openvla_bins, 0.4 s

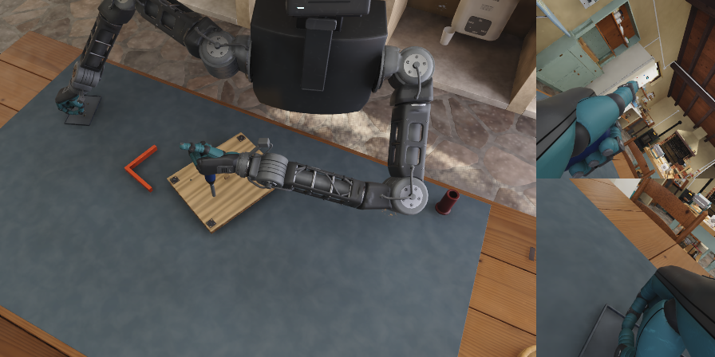R -714 -238 1522, -3 54 84, -100 -10 2, 0, tips 18 39 106, 19 51 108, 7 44 68, -10 41 60. L -195 -101 1052, -66 -66 36, 75 -53 40, 0, tips 65 -96 79, 22 -33 66, 5 -34 70, -11 -31 67. Base. Camera 1172, 0 -54 -84

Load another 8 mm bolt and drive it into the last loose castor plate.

152 147 113 123 156 148 0 128 128 128 128 128 128 128 128 128 128 128 128 128 128 128 128 128 128 0 128 128 128 128 128 128 128 128 128 128 128 128 128 128 128
